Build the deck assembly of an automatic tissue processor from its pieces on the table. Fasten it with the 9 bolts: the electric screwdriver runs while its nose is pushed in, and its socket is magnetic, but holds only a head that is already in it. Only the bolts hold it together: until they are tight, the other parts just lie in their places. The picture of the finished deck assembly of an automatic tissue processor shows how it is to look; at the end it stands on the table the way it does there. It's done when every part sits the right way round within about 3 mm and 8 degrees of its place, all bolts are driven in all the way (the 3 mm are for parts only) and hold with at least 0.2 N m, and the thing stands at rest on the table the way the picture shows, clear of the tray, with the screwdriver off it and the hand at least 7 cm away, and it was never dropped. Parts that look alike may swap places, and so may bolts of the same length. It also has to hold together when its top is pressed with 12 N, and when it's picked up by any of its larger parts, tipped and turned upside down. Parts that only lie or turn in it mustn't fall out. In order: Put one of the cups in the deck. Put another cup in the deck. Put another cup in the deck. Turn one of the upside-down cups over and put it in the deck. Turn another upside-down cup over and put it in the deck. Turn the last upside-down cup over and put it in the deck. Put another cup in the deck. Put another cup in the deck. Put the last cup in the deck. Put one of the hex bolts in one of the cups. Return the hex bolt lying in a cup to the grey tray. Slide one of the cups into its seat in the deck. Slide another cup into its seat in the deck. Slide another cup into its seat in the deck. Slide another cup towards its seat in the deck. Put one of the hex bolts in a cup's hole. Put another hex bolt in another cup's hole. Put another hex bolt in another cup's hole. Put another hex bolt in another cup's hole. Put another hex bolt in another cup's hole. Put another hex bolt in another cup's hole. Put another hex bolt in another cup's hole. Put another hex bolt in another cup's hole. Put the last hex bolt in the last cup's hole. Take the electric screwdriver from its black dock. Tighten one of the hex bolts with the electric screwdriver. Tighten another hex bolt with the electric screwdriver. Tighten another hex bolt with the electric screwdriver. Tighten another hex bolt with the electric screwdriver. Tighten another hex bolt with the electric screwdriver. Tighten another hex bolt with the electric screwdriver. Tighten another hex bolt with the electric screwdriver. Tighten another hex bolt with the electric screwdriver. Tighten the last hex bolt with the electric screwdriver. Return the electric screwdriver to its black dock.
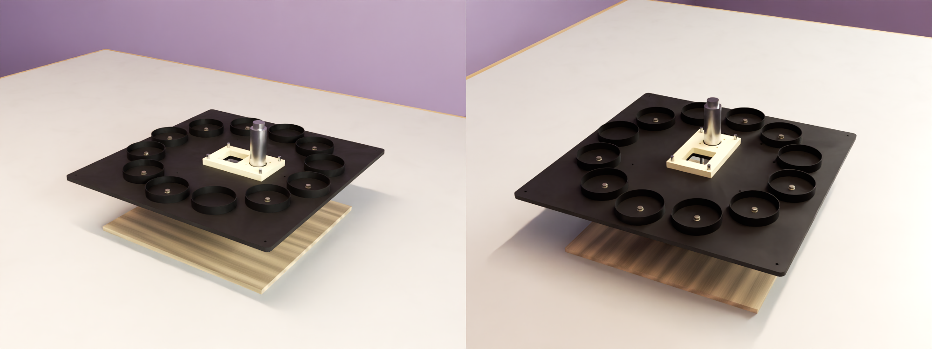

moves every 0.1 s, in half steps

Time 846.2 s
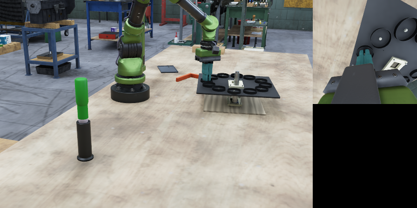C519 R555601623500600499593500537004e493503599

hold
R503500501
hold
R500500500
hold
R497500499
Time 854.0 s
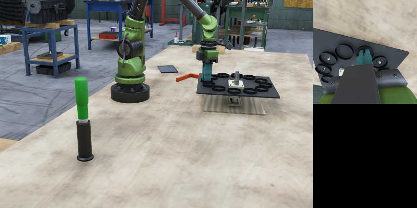C519 R555601623500600500470500596004e494495625

R500496500500502500509
hold
hold
hold
R500498500
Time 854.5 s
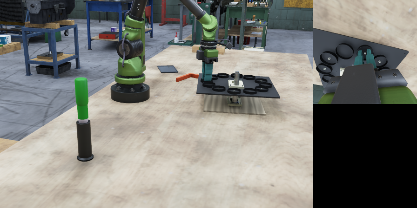C519 R555601623500600500471500596013e494495625

R500494500
R500490500
R500484500
R498480507500494500500
R498480520500484500510
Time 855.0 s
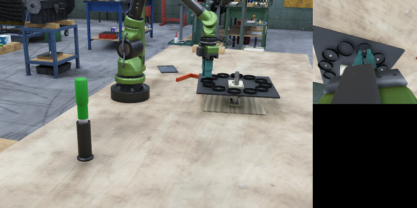C519 R555597624500600500468500595013e491494626

R499486540498468501500
R500492561498452501500
R498500581498436501500
R495506597498424501500e512502504
R491508604498420501500
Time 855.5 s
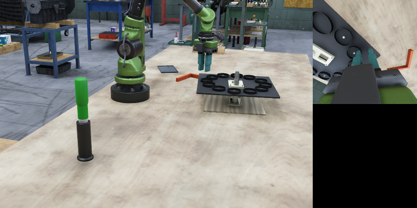C519 R555596642500600499427501568023e491494629

R491506604497420499500
R492508606497418499500
R494508606499420498500
R490510605499422498500
R487510604499422498500
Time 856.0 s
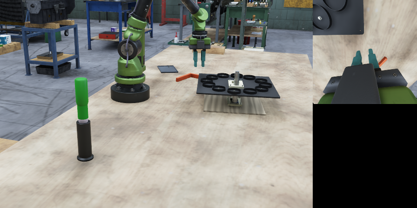C519 R552598674503600497401503490023e500497632

R485512604501422497500e552522516
R484512607501422497500
R483514605501424496500
R482516601501424496500
R479518598501424496500
